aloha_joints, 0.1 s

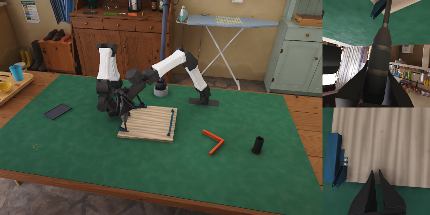R joints 8 14 122 49 60 82, 313 -140 28, -14 48 -87, 96 26 -1, 12. L joints 47 31 77 13 91 0, 470 -131 153, 60 -62 -51, 72 70 1, 35. Camera 1441 267 916, -80 -15 -58, -18 98 0
[0.814, 0.537, 1.342, 0.224, 1.584, 0.001, 0.46, 0.145, 0.238, 2.132, 0.852, 1.055, 1.430, 0.16]

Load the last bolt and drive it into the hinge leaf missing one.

[0.814, 0.537, 1.343, 0.223, 1.584, 0.001, 0.33, 0.145, 0.238, 2.132, 0.852, 1.055, 1.427, 0.17]
